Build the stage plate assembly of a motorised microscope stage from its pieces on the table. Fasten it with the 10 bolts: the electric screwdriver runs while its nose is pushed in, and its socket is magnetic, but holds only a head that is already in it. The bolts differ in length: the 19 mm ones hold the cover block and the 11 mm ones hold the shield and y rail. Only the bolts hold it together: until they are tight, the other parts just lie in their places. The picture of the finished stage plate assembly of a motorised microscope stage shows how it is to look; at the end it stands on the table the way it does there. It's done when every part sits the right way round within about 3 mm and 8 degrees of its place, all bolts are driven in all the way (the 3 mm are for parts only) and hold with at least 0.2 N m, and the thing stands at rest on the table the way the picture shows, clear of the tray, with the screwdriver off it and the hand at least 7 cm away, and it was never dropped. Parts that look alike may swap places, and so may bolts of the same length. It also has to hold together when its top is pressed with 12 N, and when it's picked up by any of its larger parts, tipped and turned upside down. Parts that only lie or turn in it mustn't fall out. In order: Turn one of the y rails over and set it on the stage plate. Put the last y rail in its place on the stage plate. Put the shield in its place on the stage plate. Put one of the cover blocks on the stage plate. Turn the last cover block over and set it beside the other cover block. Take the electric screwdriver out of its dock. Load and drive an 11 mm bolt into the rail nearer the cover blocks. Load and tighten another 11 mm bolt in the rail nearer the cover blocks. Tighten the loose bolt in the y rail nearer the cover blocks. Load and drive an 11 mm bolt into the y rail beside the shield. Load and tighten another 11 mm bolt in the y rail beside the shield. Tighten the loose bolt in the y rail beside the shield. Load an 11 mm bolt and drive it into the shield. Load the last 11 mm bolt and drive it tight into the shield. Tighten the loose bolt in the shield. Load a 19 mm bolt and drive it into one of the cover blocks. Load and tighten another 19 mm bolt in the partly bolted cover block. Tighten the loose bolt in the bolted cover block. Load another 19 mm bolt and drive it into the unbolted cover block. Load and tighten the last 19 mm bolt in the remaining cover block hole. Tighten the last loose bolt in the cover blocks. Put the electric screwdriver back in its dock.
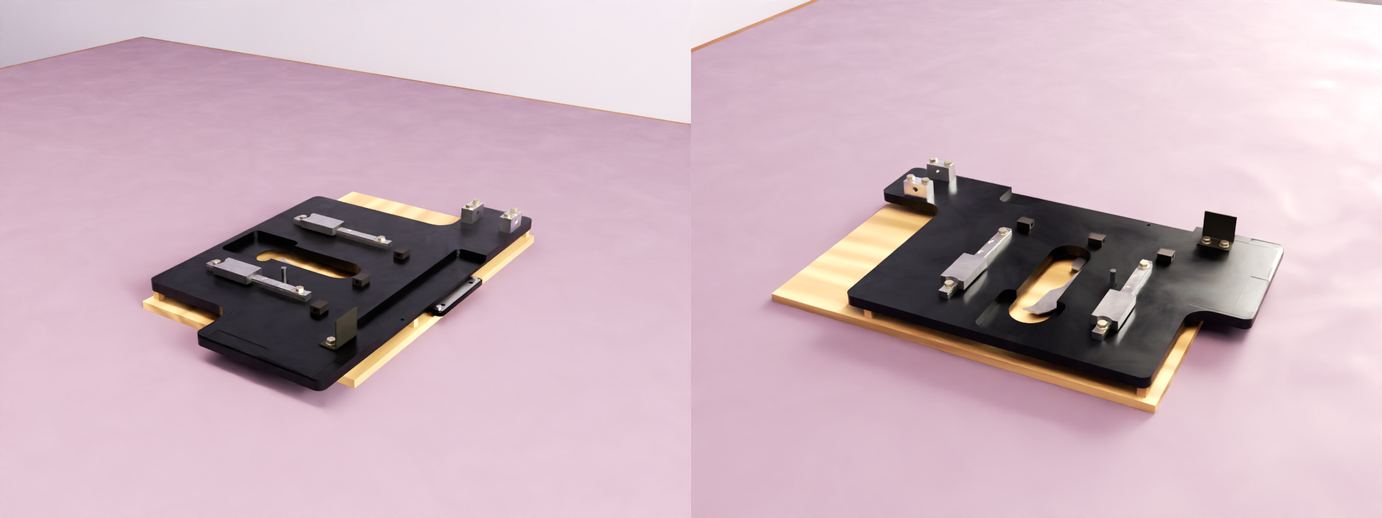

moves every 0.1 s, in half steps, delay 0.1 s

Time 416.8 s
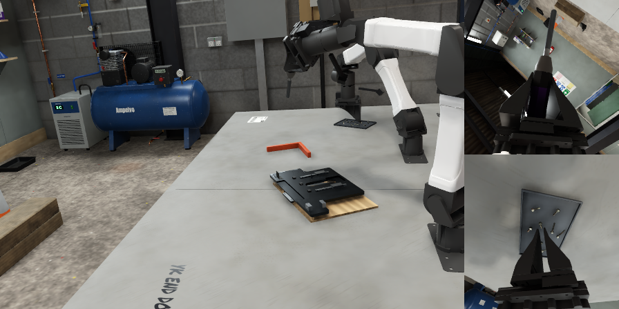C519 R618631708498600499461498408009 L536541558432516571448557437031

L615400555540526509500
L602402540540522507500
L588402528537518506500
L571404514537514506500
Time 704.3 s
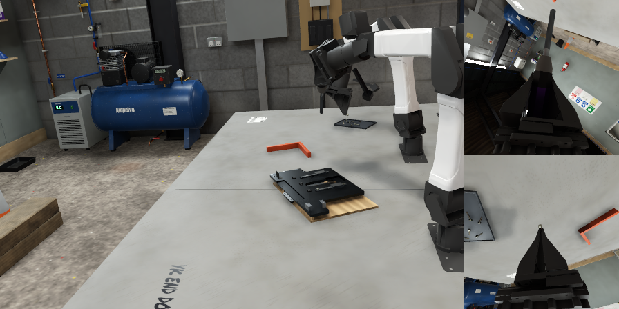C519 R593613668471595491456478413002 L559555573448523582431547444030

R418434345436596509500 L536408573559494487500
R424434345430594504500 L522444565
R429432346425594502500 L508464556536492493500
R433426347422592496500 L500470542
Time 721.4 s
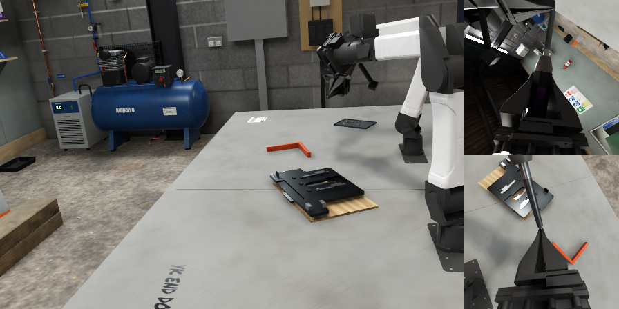C519 R567580606449567446417477550002 L565551586448511585437561453030

R499484490 L503456503515502502500
hold
R499484490
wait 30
R498492494497498505500 L503448503518502503500
R499502502502500501500 L500434500522500504500
R500510508506502498500 L500430500525500505500
R500518513509504495500 L500428500
R500520515
R502520512
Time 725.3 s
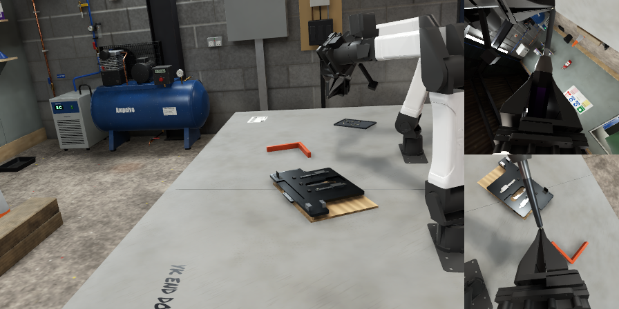C519 R566581606449568448417477551002 L565550586448511584437562453030

R501518510507502496500 L502430499
hold
hold
R500512506
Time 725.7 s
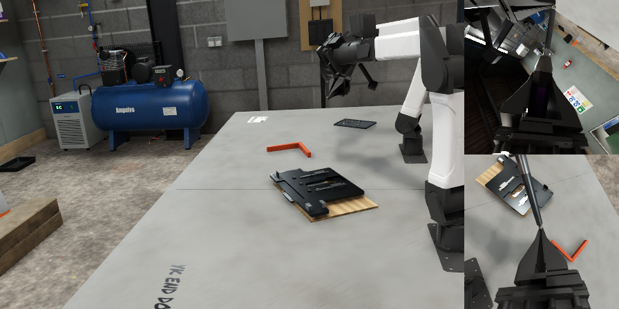C519 R567581607449570449417477551002 L565550586448511584437562453030

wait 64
R499504504502500499500
R500496500499498504500
R499490498498498507500
R499488496496498507500
hold
R499488496496498507500
hold
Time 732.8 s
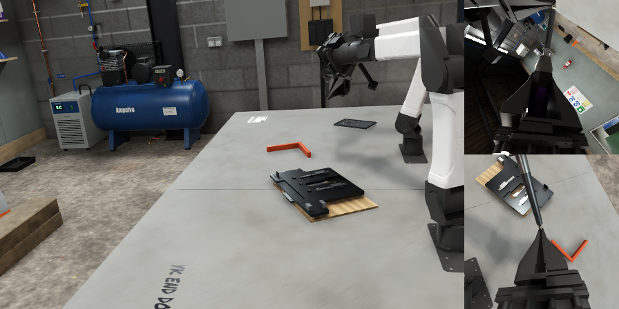C519 R567581607449569449417477551002 L565550586448511584437562453030

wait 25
R499490496
R500486492494498508500 L499430498
R498480488
R500476487492496509500
R500476487492496509500 L502432499523500506500
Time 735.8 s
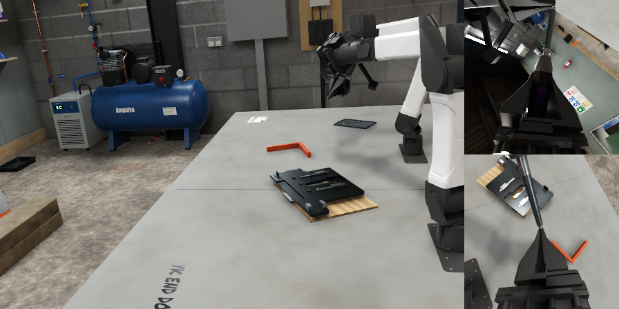C519 R567581606449568448417477551002 L565550586447511584437562453030

R500476487492496509500 L502436501522502504500
R500476487 L504440501520502504500
R500476487492496509500 L502444501
L504446501518502503500
L502448501
hold
hold
hold
hold
hold
hold
hold
hold
hold
R498476488
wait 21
R500472485491496511500 L505458503515502502500
R500464479488494514500 L511480507509506502500
R502438464475490522500 L521530513494510495500
R509396441458482535500 L537610520473518487500
R511394438459480537500 L535618519471518488500
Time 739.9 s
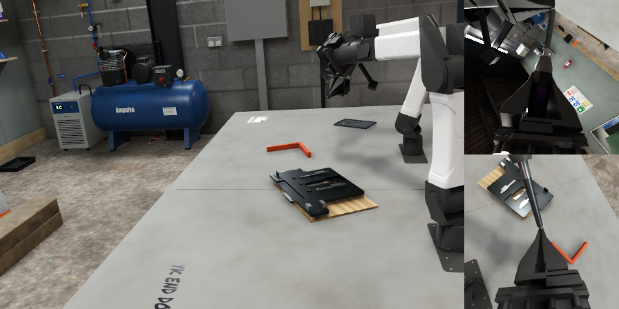C519 R567580606449567446417477550002 L565551586448511585436562453030

R505434461474488525500 L513546515492510494500
R501468481489494512500 L497490509508504500500
R500482492494498508500 L495466504513502502500
R500486494495498506500 L496458501515500502500
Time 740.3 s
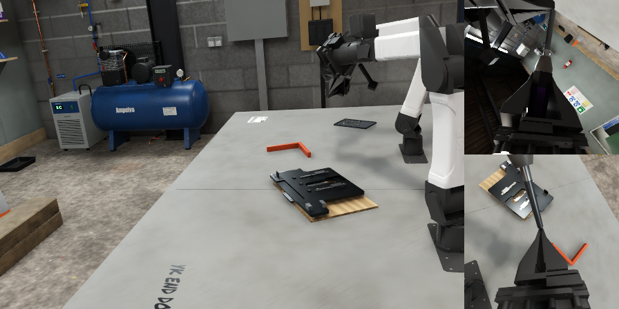C519 R566579605448566445417476550002 L565551586448511585436562454030

R502486491
L501460504
hold
hold
hold
hold
hold
hold
hold
hold
hold
hold
hold
hold
hold
hold
hold
hold
hold
hold
hold
hold
hold
hold
hold
hold
hold
hold
hold
hold
hold
hold
R502488493495498504500 L501458504516502504500
R500498500501500502500 L499446502520500504500
R500508508504502499500 L496434501523500506500
R502516512507502496500
R500522515508504493500 L498434501
R502524514 L498434501
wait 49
R502520512509502495514
R500514508505502496509
R500506506502500499500
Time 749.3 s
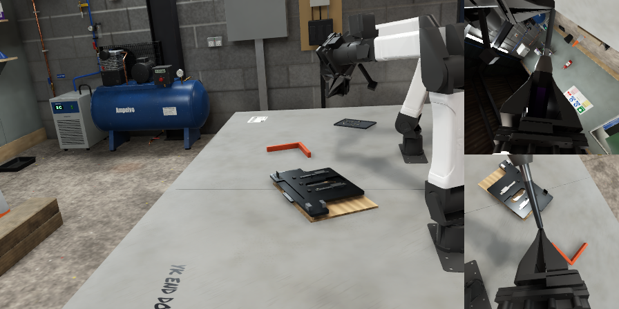C519 R566580606448567447417476551006 L564551586448510585437562453030

R499502502
R499498504499500502500
R507480510497498503500
R517460516495496506500 L497428497
